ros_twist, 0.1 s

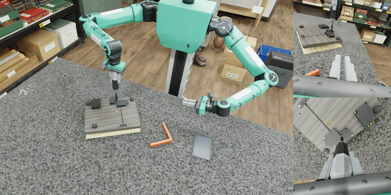R 567 -226 991, 0 1 -100, 9 -100 -1, 32. L 492 182 928, 0 -98 -22, -100 0 0, 9. Base. Camera 1359 272 1751, -67 -25 -69, -40 91 6

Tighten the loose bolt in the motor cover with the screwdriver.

right_twist: {linear: {x: -0.002, y: 0.005, z: 0.046}, angular: {x: 0.00, y: 0.00, z: 0.00}}
right_gripper: {position: 0.022}
left_twist: {linear: {x: 0.000, y: 0.000, z: 0.000}, angular: {x: 0.00, y: 0.00, z: 0.00}}
left_gripper: {position: 0.010}
cmd_vel: {linear: {x: 0.000, y: 0.000}, angular: {z: 0.00}}
